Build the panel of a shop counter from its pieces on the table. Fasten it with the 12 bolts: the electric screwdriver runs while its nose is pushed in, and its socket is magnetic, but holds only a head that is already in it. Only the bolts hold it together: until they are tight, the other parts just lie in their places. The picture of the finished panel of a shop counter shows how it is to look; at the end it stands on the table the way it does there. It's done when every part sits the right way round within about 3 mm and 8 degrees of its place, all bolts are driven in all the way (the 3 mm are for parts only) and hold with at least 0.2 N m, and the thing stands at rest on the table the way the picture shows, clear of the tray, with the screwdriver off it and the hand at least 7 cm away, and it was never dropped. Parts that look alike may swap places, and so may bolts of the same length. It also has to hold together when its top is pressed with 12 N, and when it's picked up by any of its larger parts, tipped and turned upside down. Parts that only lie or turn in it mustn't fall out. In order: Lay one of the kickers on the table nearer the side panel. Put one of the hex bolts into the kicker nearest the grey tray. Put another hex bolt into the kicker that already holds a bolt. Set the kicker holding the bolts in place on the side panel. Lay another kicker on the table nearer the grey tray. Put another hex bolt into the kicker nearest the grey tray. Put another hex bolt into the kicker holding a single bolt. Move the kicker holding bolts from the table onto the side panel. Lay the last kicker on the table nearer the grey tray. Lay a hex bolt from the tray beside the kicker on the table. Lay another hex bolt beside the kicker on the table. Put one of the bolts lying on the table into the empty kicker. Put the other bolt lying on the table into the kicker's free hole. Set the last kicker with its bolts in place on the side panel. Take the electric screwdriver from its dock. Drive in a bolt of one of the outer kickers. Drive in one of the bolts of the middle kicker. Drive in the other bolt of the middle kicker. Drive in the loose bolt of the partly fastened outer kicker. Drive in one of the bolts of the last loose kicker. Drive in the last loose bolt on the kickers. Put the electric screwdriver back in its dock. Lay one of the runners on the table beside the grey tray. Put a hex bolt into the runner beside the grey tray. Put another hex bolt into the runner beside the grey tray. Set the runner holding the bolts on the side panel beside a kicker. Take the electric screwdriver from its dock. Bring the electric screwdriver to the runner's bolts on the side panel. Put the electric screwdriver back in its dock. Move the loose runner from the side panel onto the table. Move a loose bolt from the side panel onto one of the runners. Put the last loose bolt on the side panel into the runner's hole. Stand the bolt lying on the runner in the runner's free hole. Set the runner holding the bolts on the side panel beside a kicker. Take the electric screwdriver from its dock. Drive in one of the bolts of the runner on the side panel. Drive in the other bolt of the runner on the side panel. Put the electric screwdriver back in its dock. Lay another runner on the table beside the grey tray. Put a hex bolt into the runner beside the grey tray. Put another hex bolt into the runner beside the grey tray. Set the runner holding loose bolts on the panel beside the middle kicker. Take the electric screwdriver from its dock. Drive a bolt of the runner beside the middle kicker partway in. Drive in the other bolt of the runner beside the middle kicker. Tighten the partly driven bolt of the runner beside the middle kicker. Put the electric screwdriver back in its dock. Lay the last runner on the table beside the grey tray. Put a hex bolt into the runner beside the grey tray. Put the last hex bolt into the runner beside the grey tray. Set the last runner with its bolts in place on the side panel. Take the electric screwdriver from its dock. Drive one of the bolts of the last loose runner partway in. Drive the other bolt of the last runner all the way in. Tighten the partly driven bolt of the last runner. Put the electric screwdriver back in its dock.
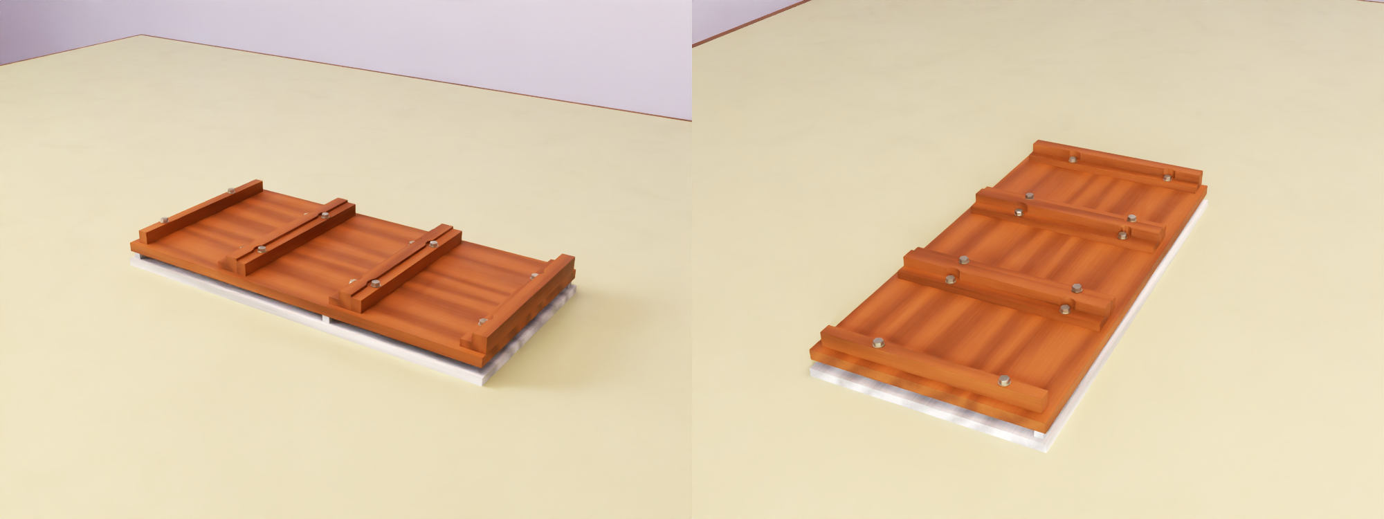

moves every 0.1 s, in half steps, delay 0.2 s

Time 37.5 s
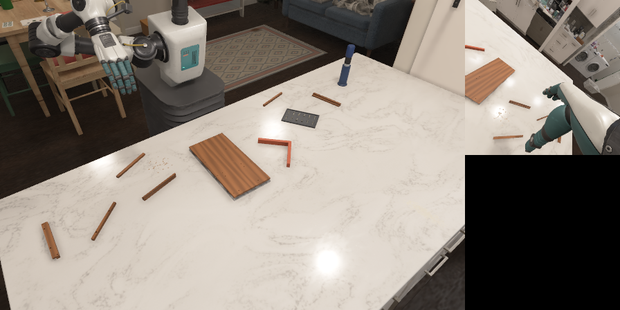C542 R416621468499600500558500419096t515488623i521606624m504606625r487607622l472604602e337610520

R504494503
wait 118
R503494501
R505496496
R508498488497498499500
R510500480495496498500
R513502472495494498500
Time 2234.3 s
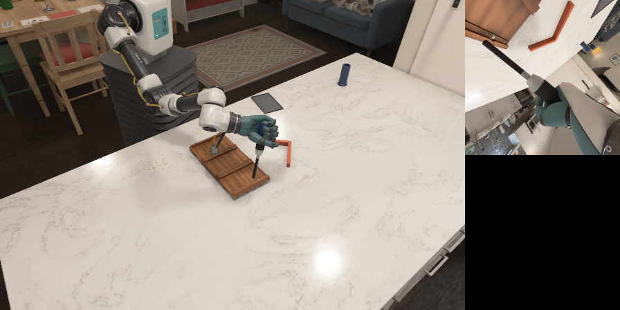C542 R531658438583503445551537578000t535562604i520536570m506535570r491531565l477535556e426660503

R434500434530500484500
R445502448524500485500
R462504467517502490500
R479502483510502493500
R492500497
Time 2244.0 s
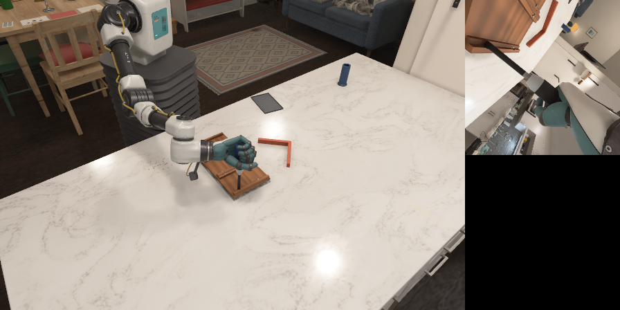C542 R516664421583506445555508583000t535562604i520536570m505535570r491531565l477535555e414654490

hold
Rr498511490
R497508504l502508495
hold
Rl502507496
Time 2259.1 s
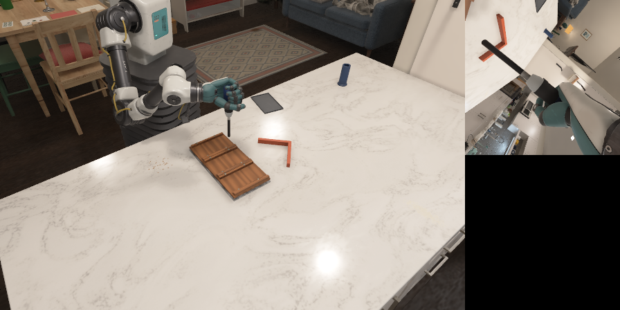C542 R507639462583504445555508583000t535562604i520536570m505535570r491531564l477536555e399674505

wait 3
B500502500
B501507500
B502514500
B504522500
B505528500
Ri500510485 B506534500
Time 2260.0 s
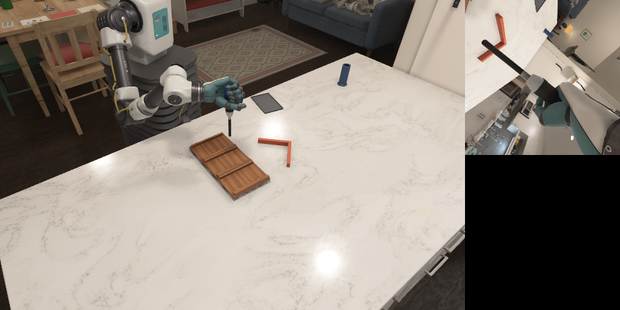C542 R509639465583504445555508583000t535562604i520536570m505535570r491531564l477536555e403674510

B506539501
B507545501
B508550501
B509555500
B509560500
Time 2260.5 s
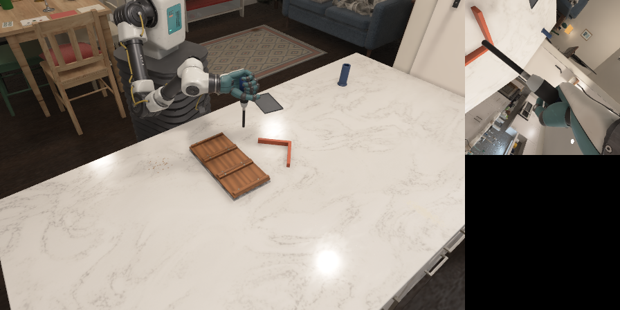C542 R524638480584504445554508584000t535562604i519536570m505535570r491531564l477536555e417674525

Ri501510485 B510564500
Rr498511491 B511566501
B511569501
B511571501
Rr499511491 B512574501
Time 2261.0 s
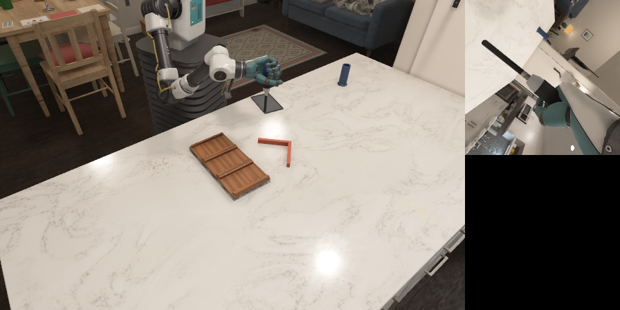C542 R549638508584504445554508584000t535562604i519536570m505535570r491531565l477536555e440674550

B512574501
Ri502509485 B512575500
B512575500
B512574501
B511573501
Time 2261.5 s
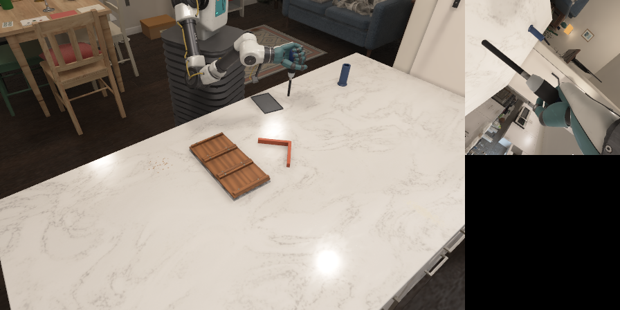C542 R573638535584504445554508584000t535562604i520536570m505535570r491531565l477536555e467674580

B511571501
B511569500
B511565500
B510562501
B509558501
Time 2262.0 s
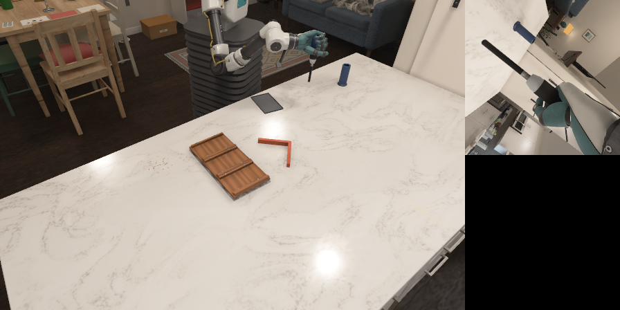C542 R598638563584504446554508584000t535562604i520536570m505535570r491531565l477536555e491674607

B508554501
B508549500
Ri501510485 B507543500
B506537500
B505532500
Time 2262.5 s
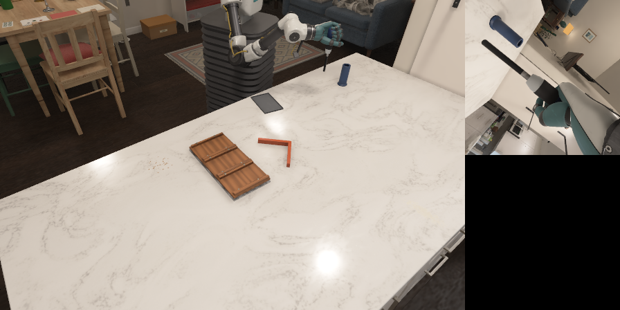C542 R619638587584504446554508584000t535562604i520536570m505535570r491531565l477536555e510674628

B504525500
Rm500509488 B503519500
B502512501
hold
hold
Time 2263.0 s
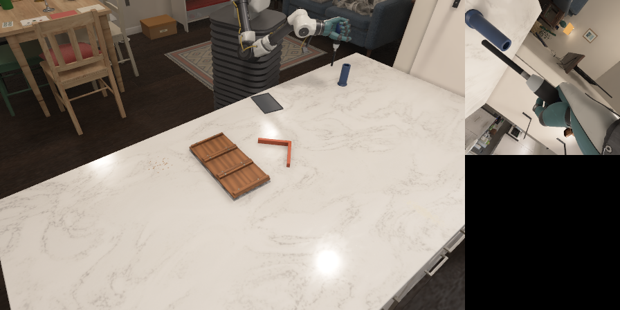C542 R628638596584504446554508584000t535562604i520536570m506535570r491531565l477536555e518674637

hold
hold
Rr499511490
hold
hold
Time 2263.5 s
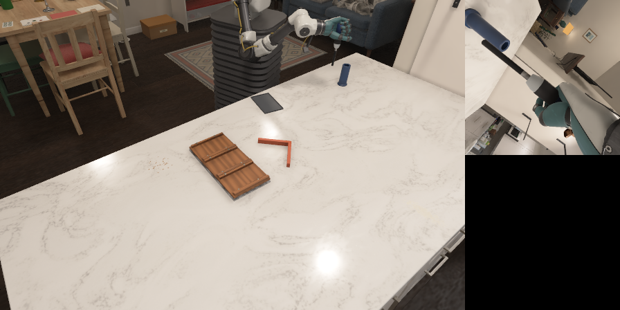C542 R628639596584504446554508584000t535562604i520536570m506535570r491531565l477536555e519674638

Rl502507496
hold
hold
Ri500510485
hold
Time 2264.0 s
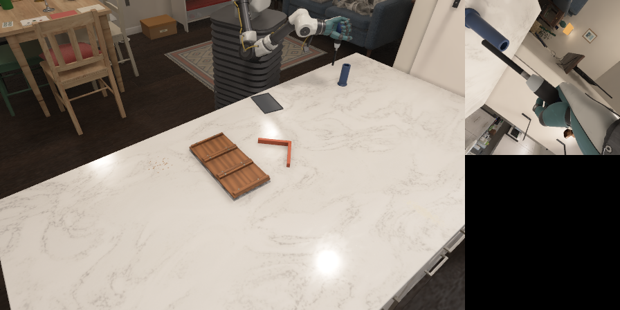C542 R628638596584504446554508584000t535562604i519536570m506535570r491531565l477536555e519674638

hold
hold
Rr499511491
Ri501509485
hold
hold
hold
hold
hold
Ri501509485m499509487
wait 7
Ri502509485
hold
hold
hold
hold
hold
hold
Ri501509485
hold
R503496505
R511494508
R522496514
R537496523
R551500529
R565496536500502500500
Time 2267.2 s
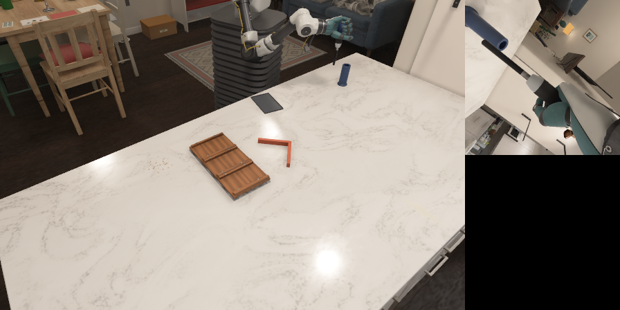C542 R632639598584504446554508584000t535562604i520536570m505535570r491531565l477536555e525675641

R568498537
R559498532
R543506522
R521516512i500509485
R508530507
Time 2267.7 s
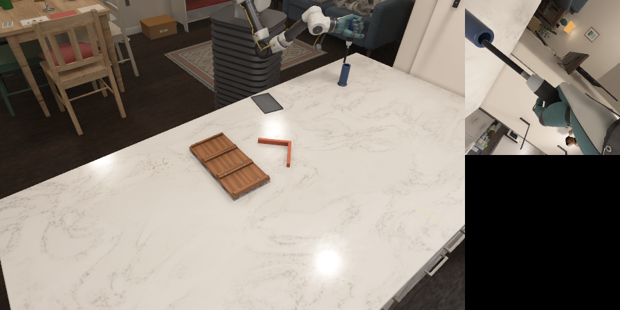C542 R646639605584504445554508584000t535562604i520536570m505535570r491531565l477536555e542675654

R503544505
R503556505
R500566504
R497566504
R496562502m500509487l502507495
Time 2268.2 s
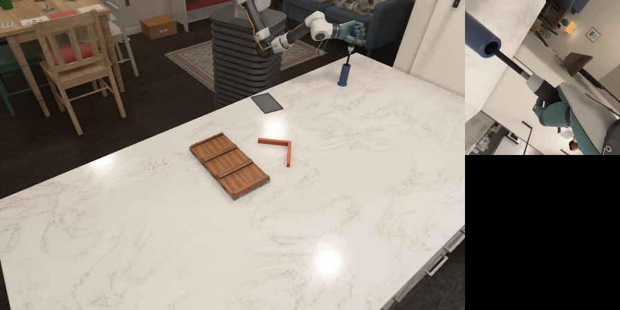C542 R648650606584504445554508584000t535562604i519536570m505535570r491531565l477536555e539678658

R498550501i501509485
R501532502
R501516502
Rr498511491l502507496
R499498503
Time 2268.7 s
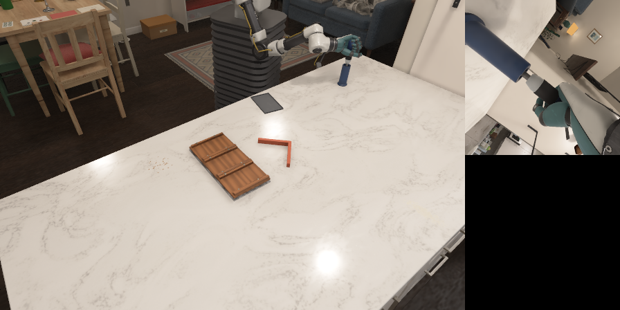C542 R648663605584504445554508584000t535562604i520536570m506535570r491531564l477535555e536680659

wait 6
R499496503i502509485r499511491
R499498503
R499502503
R499504503
R499506503502500499500
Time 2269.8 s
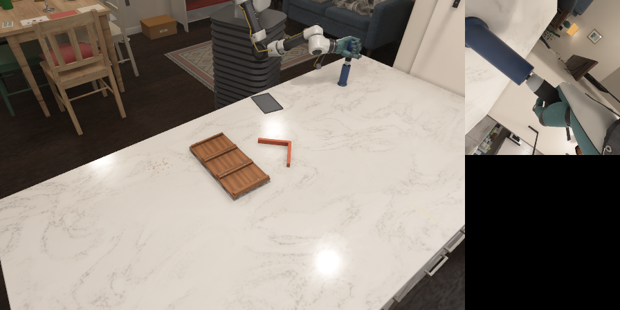C542 R648664605584504445554508584000t535562604i520536570m506535570r491531564l477536555e535680659

R499506503
R499506503m499509488
R499504503i501510485
R500504504
R500504504501500502500
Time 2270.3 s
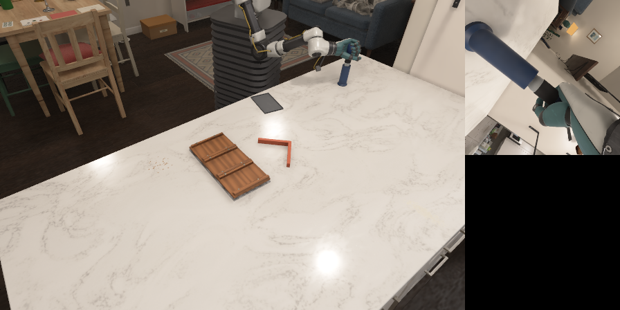C542 R648667605584504445554507584000t535562604i520536570m505535570r491531564l477536555e535681659

R500502504
Rm500509488
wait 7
R500500504t499502500i500502499m500503496r500504496l501501500
Rt499492508i500500518m500503503r499503499
Rt497471520i501515544m499513531r499504518l501497512
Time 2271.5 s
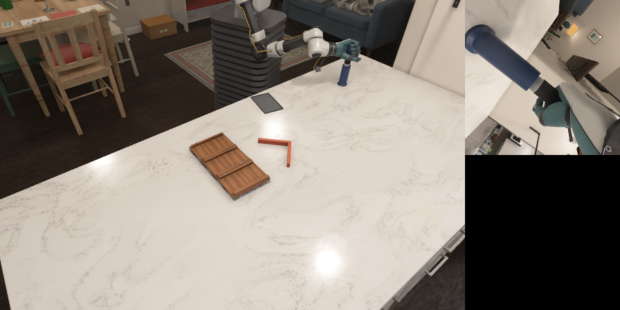C542 R648668605584504446554508584000t535562604i520536570m506535570r491531565l477536555e535681659

R501500502499502498500t487442521i502550554m499541550r497530549l500505537
Rt483444512i502568535m501560546r497564553l497537551
Rt485459501i502551510m501556524r498567535l496571532
Rt490477495i499524497m498527505r499547507l496559510
Ri499507498m499515500r500519498l498529496
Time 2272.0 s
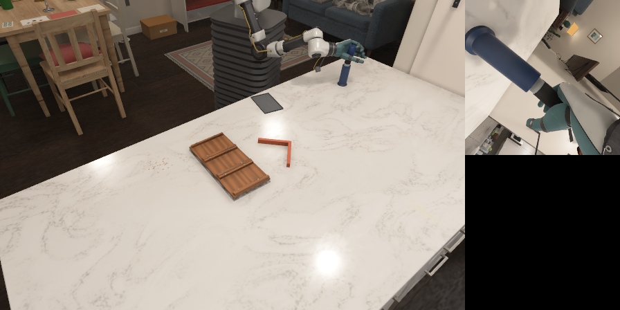C542 R648668606583504445555507583068t522504627i522592627m506582625r488574622l478555604e535681660

Rt498494498i499503499m499508499r500508498l500508497
Rl499505497
hold
hold
hold
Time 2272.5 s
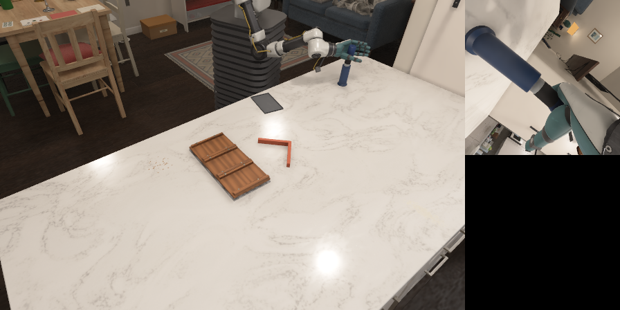C542 R648668606583504445555507583096t515488623i521605624m504607625r488607621l473601604e535681660

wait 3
R494496507
R485496511
R472496520
R456492529
R442492542
R435494550
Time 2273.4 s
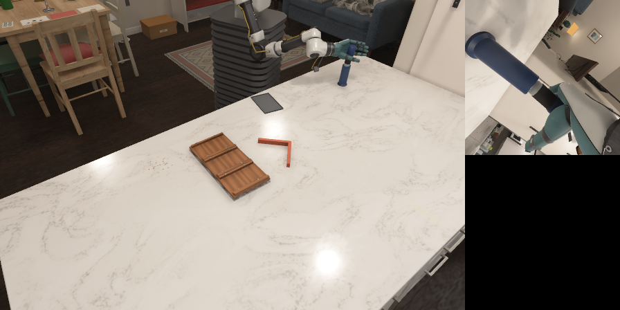C542 R644668608583504445555507583096t515488623i521605624m504607625r488607621l473601604e530683662

R438494551
R443494549
R458492537
R472496524
R486498513
